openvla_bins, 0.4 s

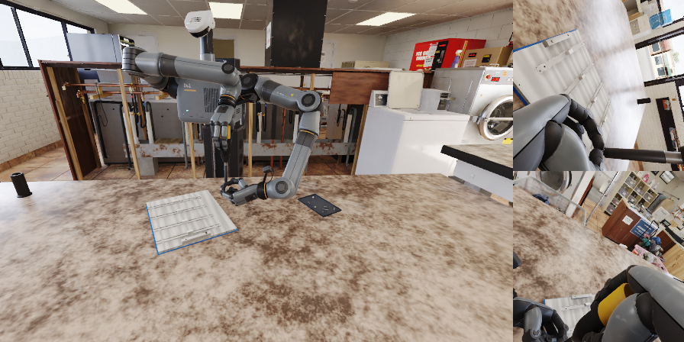R -107 -92 828, -1 94 33, -27 32 -91, 27, tips 17 27 123, 26 70 124, 6 70 124, -14 42 56. L -116 49 883, -71 -39 59, 64 -70 32, 0, tips 17 -39 107, 24 -51 109, 6 -44 70, -13 -41 62. Base. Camera 1245, 2 -92 -38

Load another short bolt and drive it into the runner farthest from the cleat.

129 129 129 128 122 125 30 128 128 128 128 128 128 128 128 128 128 128 128 128 128 128 128 128 128 0 128 128 128 128 128 128 128 128 128 128 128 128 128 128 128
